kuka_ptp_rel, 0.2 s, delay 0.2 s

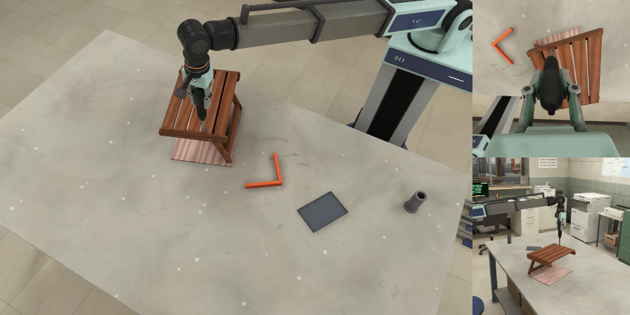R joints 36 100 226 226 -1 -100 -43, 775 -528 343, 0 -1 -100, 13 -99 1, 30. Torso joints 675. Base. Camera 1379 -60 1177, -48 -27 -83, -50 87 0

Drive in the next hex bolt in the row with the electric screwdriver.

GRIP(19.2)
